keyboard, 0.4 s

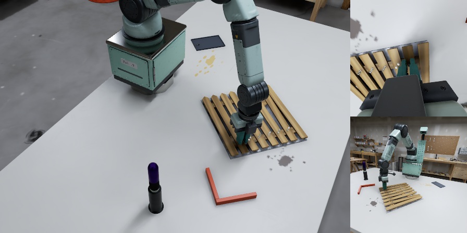R 239 918 771, 0 100 1, -96 0 -28, 11. Camera 958, 0 72 69, 100 0 0

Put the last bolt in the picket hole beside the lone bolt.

> d3 r20 w8 q1
